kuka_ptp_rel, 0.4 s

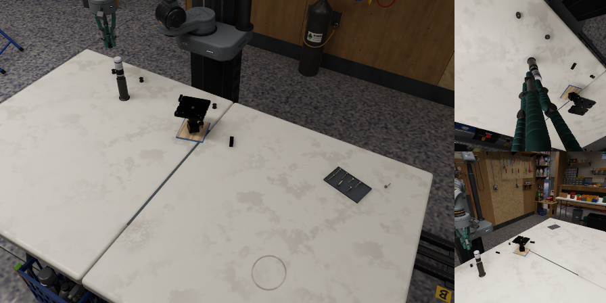R joints 24 2 3 102 -26 88 51, 461 -191 259, 1 -1 -100, -98 21 -1, 18. Torso joints 681. Base. Camera 1535 865 1098, -64 -30 -71, -46 89 4

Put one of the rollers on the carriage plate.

PTP_REL {A1 -4.02, A2 -4.58, A3 -3.41, A4 -11.92, A5 -9.38, A6 20.63, A7 -7.36}
GRIP(0.5)
